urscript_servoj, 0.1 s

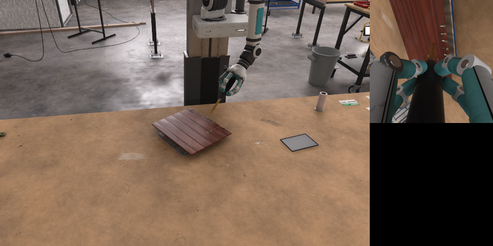R joints -23 46 130 -97 47 62, 478 -19 172, 40 -61 -68, 61 73 -30, 26, tips 0 -23 145, 19 -6 144, 12 16 144, -12 18 145, -23 -7 145. Torso joints 822. Base. Camera 1743 -397 864, -82 11 -56, 14 99 0
servoj([-0.4020, 0.8050, 2.2772, -1.7013, 0.8154, 1.0742])
rq_move(213)
set_thumb([0.000, -0.023, 0.145])
set_index([0.019, -0.006, 0.144])
set_middle([0.012, 0.016, 0.144])
set_ring([-0.012, 0.018, 0.145])
set_little([-0.023, -0.007, 0.145])
set_torso([0.822])
set_base([0.000, 0.000, 0.0000])

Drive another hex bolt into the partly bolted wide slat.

servoj([-0.4839, 0.8855, 2.2517, -1.6595, 0.9074, 0.7969])
rq_move(237)
set_thumb([-0.001, 0.001, 0.129])
set_index([-0.005, -0.007, 0.130])
set_middle([0.005, -0.002, 0.134])
set_ring([-0.006, -0.013, 0.125])
set_little([0.008, 0.010, 0.119])
set_base([0.000, 0.000, -0.0001])
